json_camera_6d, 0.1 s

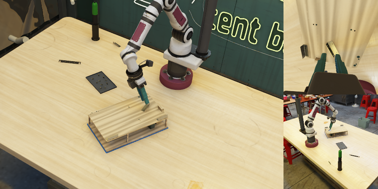R 14 23 1765, 28 73 62, -51 -44 74, 21. Camera 1301, 5 -75 -66
{"arm": {"position": [0.014, 0.023, 1.765], "rotation": [-0.816, 0.520, -0.252, -0.508, -0.436, 0.743], "gripper": 0.021}}

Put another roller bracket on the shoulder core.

{"arm": {"position": [0.013, 0.022, 1.768], "rotation": [-0.699, 0.526, -0.485, -0.707, -0.407, 0.578], "gripper": 0.021}}
